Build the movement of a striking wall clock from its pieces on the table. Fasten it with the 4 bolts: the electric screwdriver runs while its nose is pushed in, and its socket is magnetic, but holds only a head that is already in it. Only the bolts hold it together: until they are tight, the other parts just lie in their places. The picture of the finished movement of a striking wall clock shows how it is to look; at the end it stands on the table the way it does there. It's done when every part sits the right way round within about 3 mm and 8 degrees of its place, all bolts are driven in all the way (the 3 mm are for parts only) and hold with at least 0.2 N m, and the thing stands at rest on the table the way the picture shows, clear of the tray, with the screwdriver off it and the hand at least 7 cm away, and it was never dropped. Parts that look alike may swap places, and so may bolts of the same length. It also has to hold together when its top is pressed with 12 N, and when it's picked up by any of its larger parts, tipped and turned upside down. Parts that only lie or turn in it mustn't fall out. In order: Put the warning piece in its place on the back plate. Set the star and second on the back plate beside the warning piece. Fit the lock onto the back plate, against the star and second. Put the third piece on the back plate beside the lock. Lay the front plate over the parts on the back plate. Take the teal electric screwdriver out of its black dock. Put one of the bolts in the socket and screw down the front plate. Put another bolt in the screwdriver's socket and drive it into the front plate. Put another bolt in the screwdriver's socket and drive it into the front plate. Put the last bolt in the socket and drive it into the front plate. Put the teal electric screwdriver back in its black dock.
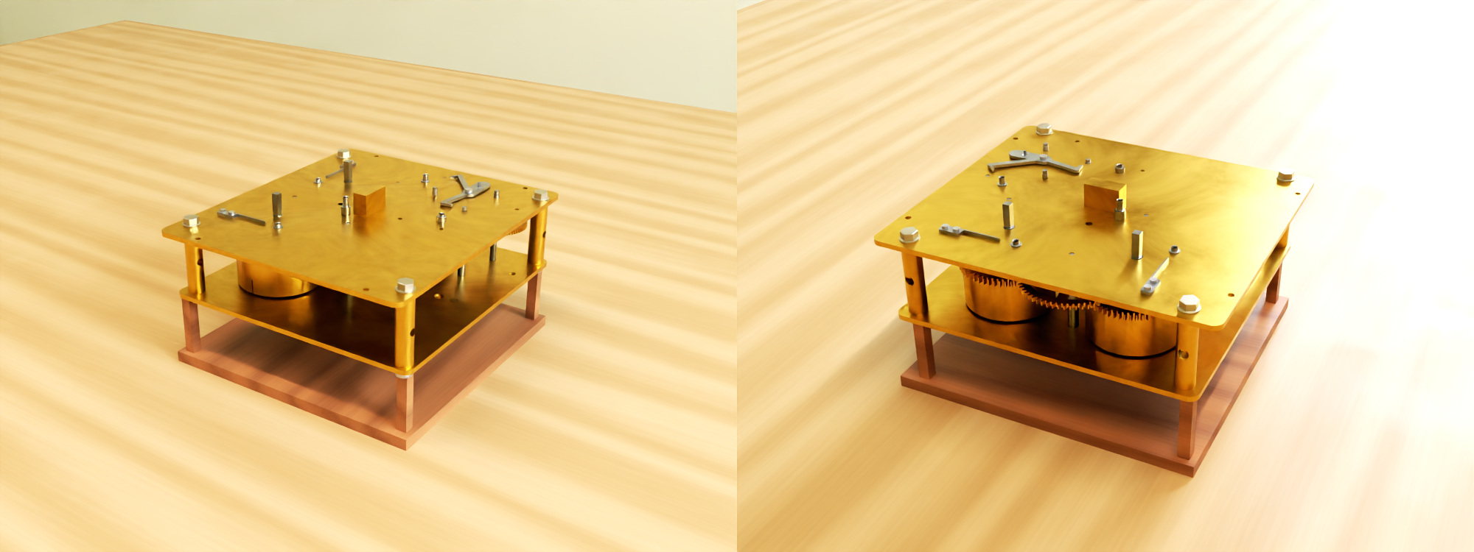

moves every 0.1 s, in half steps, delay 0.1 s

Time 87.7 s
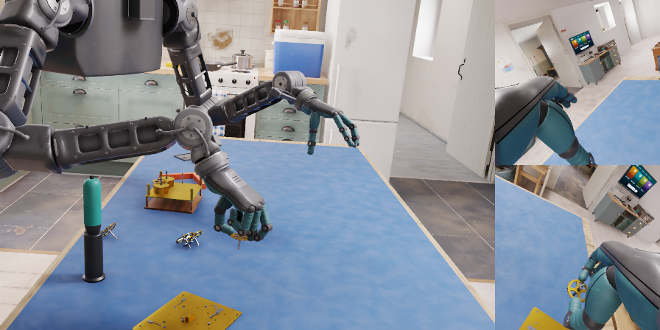C516 R506599467499600499591501460017t517524606i517568608m507545565r490542557e391561464 L558576569520591463420536548096t515512623i521394624m504394625r487393622e469577652

B506483587
B506483588
B505482588
B503482588
B502482588
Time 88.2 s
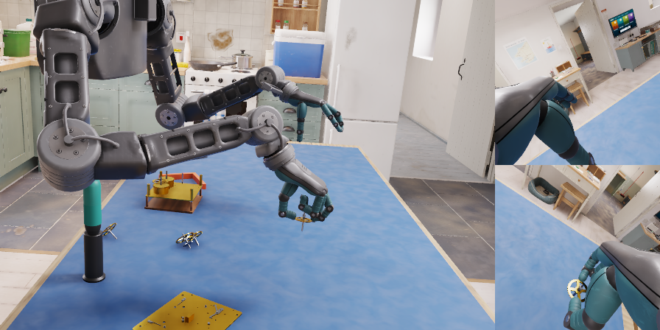C516 R537599493499600499600501491017t517524606i517568608m507545565r490542557e429561455 L554576606530591472409537520096t515512623i521394624m504394625r487393622e444577657

B501483587
B500483585
B499484583
B498484581
B497485579
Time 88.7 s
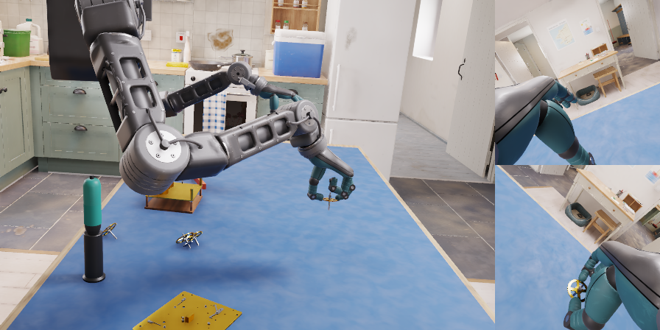C516 R555599527499600499598501522017t517524606i517567608m507545565r490542557e464561457 L536576640537591482407536491096t515512623i521394624m504394625r487393622e415577653

B496486576
B496488573
B496489569
B496490564
B496491559
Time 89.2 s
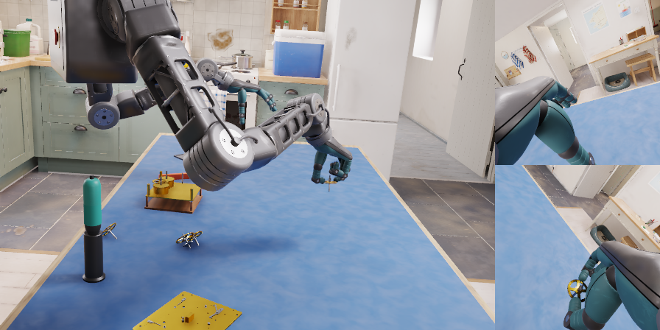C516 R558599559500600499588501547017t517524606i517567608m507545565r490542557e491561468 L510576663541591493413536466096t515512623i521394624m504394625r487393622e390577644

B496493555
B496494550
B496495545
B496495539
B497496533
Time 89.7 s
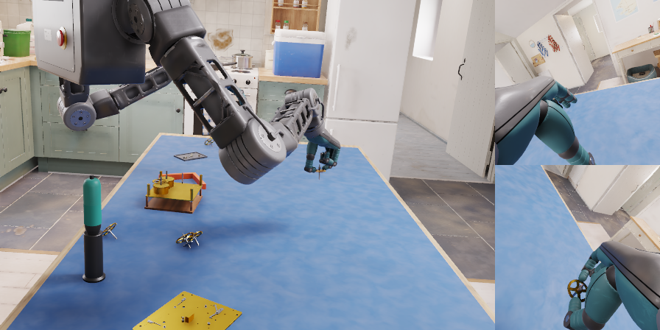C516 R555599582500600499578501563017t517524606i517567608m507545565r490542557e506561480 L488576675541591501421536451096t515512623i521394624m504394625r487393622e373577633

B498497527
B498498521
B499499515
B499499509
hold
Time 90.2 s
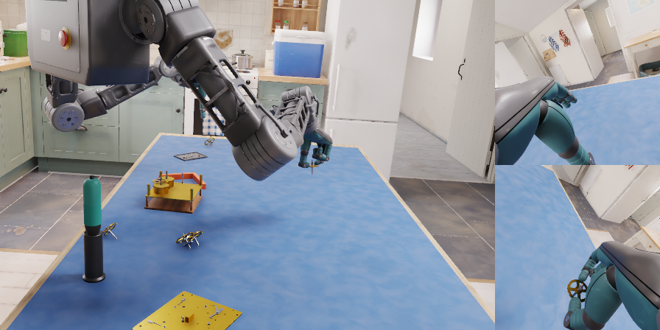C516 R552599592500600499572501569017t517524606i517567608m507545565r490542557e512561488 L477577680541591504425536444096t515512623i521394624m504394625r487393622e365577627

hold
hold
hold
hold
hold
hold
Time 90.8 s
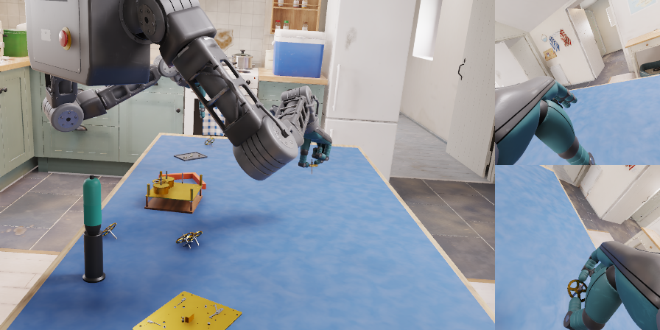C516 R551599593500600499572501569017t517524606i517567608m507545565r490542557e512561488 L477576680541591504425536444096t515512623i521394624m504394625r487393622e365577627

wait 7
R498500501
R490502505500496500500 L499506498500502500500
R479504508500488500500 L497512495501504498500
R461508513500480500500 L497518489499508496500
R446510519500476500500 L496522484499510496500
R436508527501470502500 L495530482499512496500
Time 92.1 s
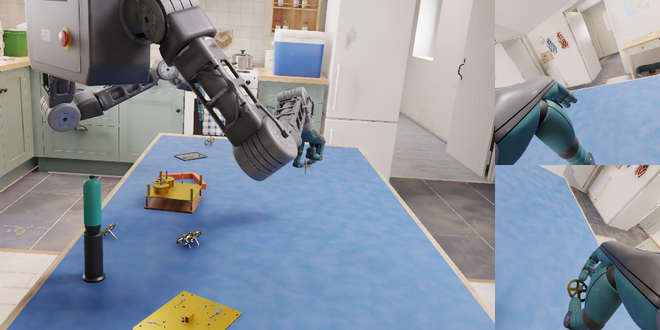C516 R544601595500600499563501578017t517524606i517567608m507545565r490542557e512561488 L477580677543590502424538448096t515512623i521394624m504394625r487393622e361577626

R432506532501464502500 L496532480500514494500
R430508533501462502500 L498534479498516493500
R425510534501464502500 L497536480498516493500
R423510533502464501500 L495536482500516494500
R426510532502464501500 L493536481500516494500
